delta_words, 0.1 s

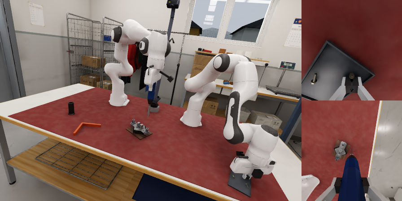R 37 213 781, 0 100 0, -31 0 -95, 34. L 574 559 570, 0 100 0, 100 0 7, 3. Camera 576, 5 35 94, 99 -13 0

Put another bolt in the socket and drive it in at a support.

R up 1 close 10 L up 16 near 1 close 2
